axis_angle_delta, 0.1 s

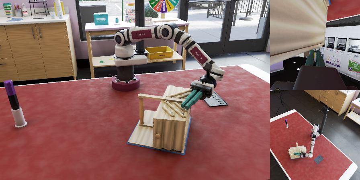R 562 142 164, 60 -78 -19, 79 61 2, 6. Camera 1202 -152 570, -88 15 -45, 18 98 -2

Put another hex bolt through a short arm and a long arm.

gripper: 2.1
